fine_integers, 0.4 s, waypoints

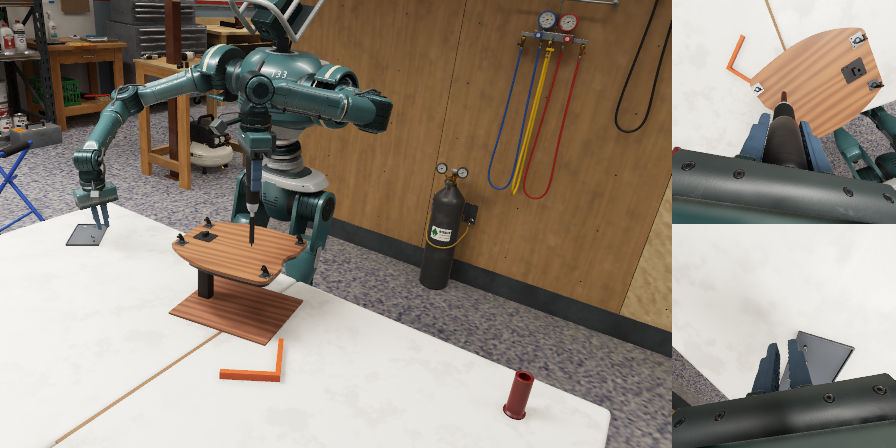R 480 -306 75, -12 3 -99, 93 -34 -12, 12. L 525 301 387, 0 1 -100, -60 -80 -1, 35. Base. Camera 1405 1003 808, -80 -44 -41, -52 85 10
47997,-30575,7534,-24944,-17476,1205,1184,52467,30107,38665,-29741,9862,19,3457,0,0,0

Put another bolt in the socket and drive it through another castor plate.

48294,-34952,5294,-27130,-17599,3105,1184,53416,36152,37639,-29684,9985,-39,2038,-5,-29,0
